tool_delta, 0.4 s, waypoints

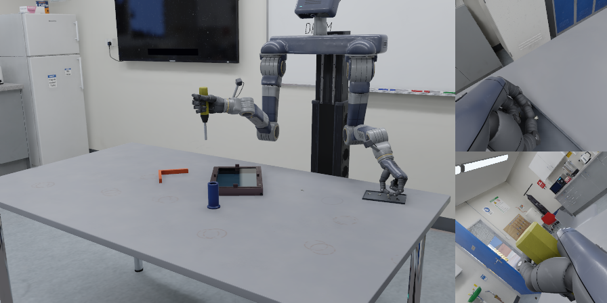R -137 256 1830, -58 -4 -81, -80 -15 58, 0, tips 36 63 103, 20 35 71, 6 34 71, -9 29 68, -21 28 67. L 573 587 1611, -26 94 -22, -68 -2 74, 0, tips 18 -40 106, 20 -53 107, 7 -44 66, -10 -41 59, -21 -41 54. Base. Camera 602, -1 24 97, 100 2 0

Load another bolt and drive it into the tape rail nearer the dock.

R500500500500499500500t498511493i502509482m499510484r499513483l498512477 L501500498500500500500t501496498i501504498m500499497r500499498l500499498
